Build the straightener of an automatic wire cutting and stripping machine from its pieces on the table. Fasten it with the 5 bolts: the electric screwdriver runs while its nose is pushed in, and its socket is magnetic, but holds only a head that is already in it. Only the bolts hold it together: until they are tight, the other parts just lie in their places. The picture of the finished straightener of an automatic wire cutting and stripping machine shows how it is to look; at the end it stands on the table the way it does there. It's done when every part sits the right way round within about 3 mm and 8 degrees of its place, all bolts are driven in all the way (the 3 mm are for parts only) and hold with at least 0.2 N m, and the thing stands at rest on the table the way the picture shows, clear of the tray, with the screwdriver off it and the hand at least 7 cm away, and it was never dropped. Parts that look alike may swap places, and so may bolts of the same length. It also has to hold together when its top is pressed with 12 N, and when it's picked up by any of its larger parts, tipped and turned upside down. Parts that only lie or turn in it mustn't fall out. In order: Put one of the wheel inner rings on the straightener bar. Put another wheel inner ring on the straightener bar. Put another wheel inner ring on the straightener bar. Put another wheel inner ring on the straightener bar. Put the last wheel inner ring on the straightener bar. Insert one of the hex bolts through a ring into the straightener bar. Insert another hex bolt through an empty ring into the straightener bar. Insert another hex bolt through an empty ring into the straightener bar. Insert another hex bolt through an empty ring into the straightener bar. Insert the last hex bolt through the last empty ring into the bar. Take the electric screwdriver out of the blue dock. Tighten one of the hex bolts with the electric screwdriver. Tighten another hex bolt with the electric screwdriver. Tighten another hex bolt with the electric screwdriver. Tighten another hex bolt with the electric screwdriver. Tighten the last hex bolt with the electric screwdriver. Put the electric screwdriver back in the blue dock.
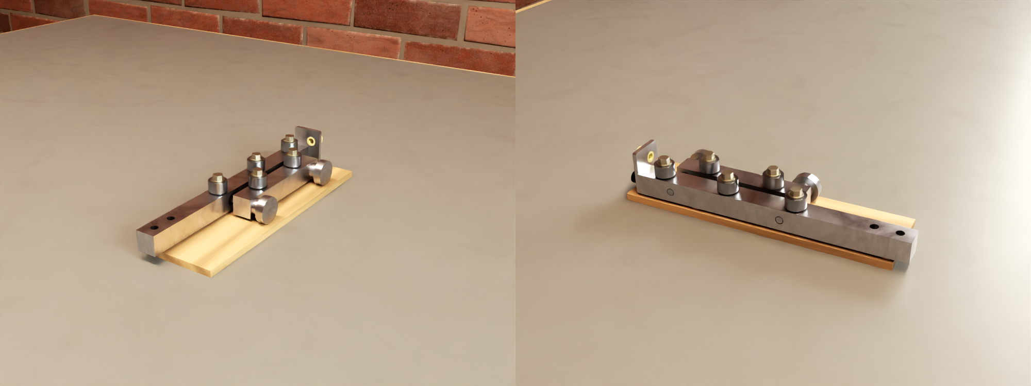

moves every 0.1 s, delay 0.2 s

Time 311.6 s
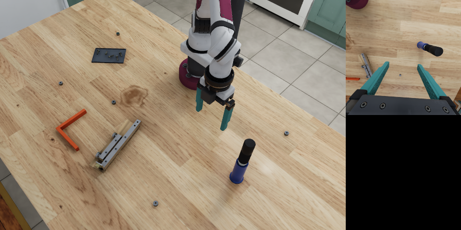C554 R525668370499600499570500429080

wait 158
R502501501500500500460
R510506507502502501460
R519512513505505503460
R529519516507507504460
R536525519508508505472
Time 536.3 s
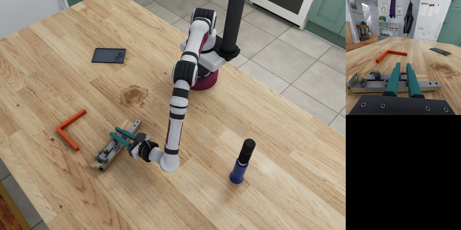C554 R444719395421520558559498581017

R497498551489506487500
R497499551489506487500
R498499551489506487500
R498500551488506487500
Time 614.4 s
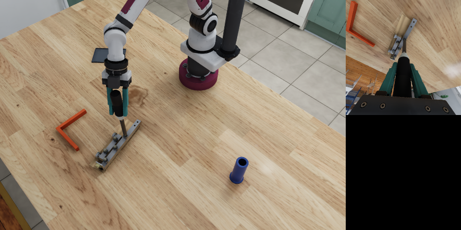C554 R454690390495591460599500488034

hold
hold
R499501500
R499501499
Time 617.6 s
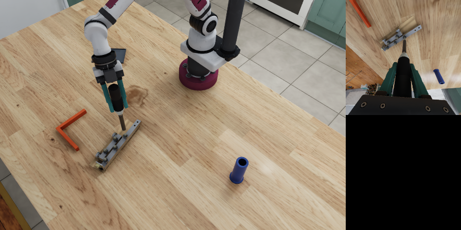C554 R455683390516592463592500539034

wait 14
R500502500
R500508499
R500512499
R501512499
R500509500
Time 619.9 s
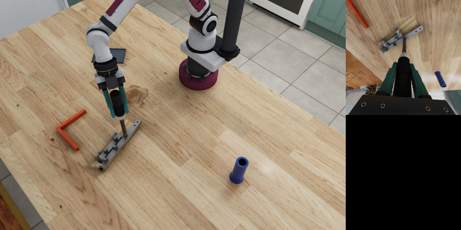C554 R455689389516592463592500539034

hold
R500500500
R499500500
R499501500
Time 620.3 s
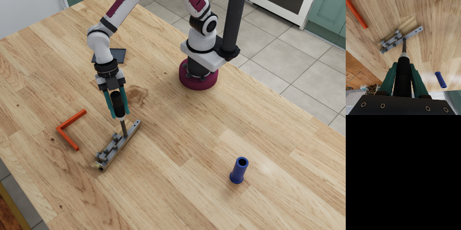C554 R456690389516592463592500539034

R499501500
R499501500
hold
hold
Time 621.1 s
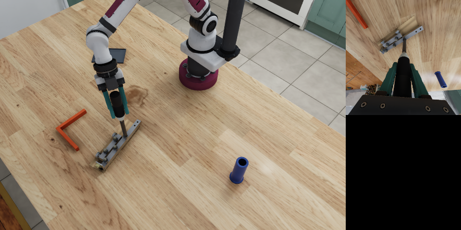C554 R455690389516591463592499539034

hold
hold
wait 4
R499499500
R500496500500498501500
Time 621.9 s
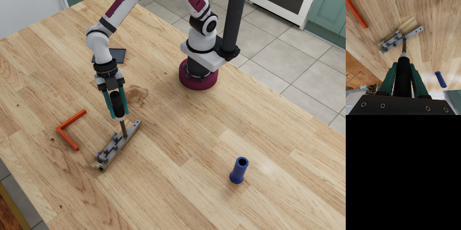C554 R455690389516591463592499539034

R501492500500494500500
R502489501499490500500
R502489501499488500500
R502489501500488500500
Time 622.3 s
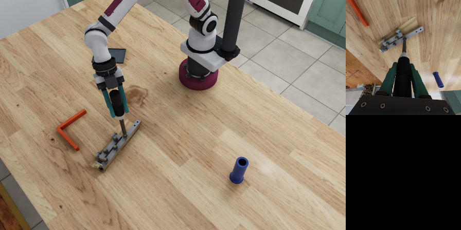C554 R455688389518592464590500544034

R501489501500488500500
R501491501499489500500
hold
R500498500
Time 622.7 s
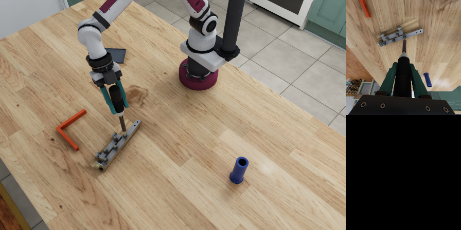C554 R456683390524591468580500560034

hold
hold
hold
R500499500500499500500
hold
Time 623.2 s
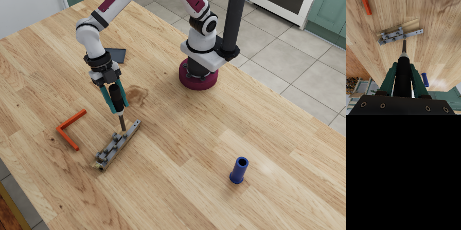C554 R456683390525591468578500562034

hold
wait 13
R500504500
R500511500
R500513500
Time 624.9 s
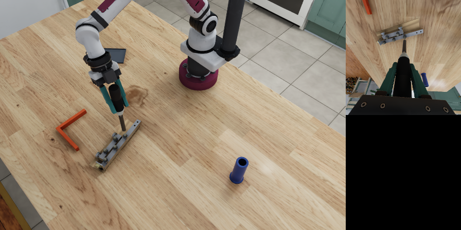C554 R456683390526591468578500563034

R499510501
R500507501
R500505500
R500503500
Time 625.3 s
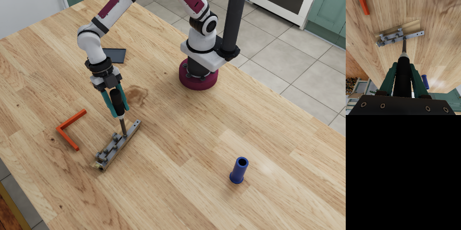C554 R456688390526591468578500563034

R500502500
R500501500
R500501500
hold
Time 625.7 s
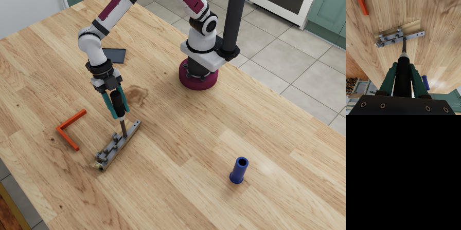C554 R456690390526591468578500563034

R500502500
R499502501
hold
hold
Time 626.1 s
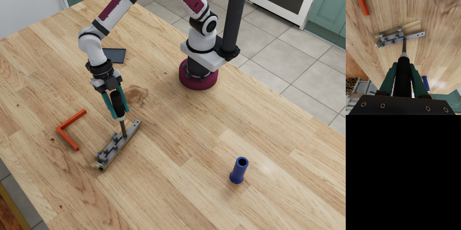C554 R456690390525591468578501563034

hold
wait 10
R500500500
R500498500
R500496499500504499500
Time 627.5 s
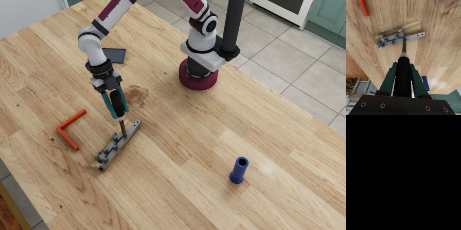C554 R456690390525591468578501563034

R499493499500511499500
R499491499501516500500
R499491499501517500500
R499492499500517500500
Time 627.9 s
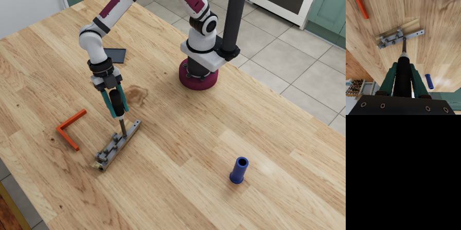C554 R456688390523591465584500554034

R499492499500517500500
R498491499500517500500
R498491499500516499500
R499494500500513499500
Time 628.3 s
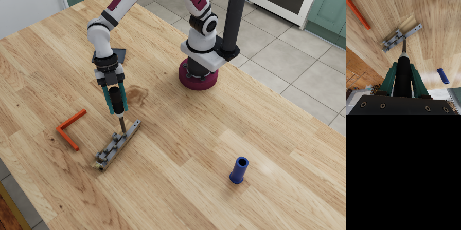C554 R455685389512591461595500530034

hold
R500498500
hold
hold
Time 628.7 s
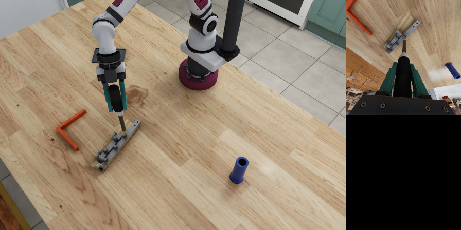C554 R455683389507591459599499515034

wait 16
R499503501
R497509501
R497513501
R498511501
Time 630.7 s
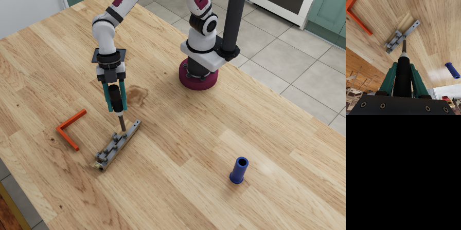C554 R454683389507591459599499516034

R499508501
R500506501
R500504500
hold
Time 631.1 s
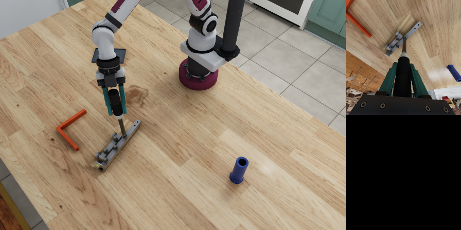C554 R453689389507591459599499516034

R500501500
hold
R501501500
R501501500501500500500
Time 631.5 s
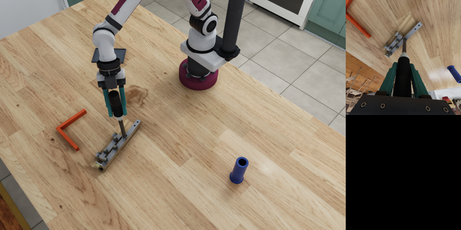C554 R453690389507591459599499516034

hold
hold
R501502501
hold
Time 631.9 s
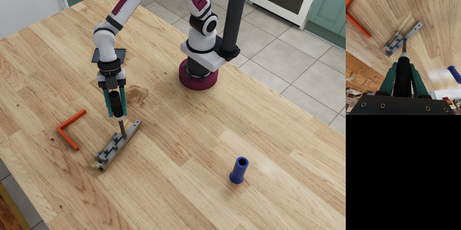C554 R453690389506591460599500516034

hold
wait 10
R500499500
R500497500
R500494500500504500500
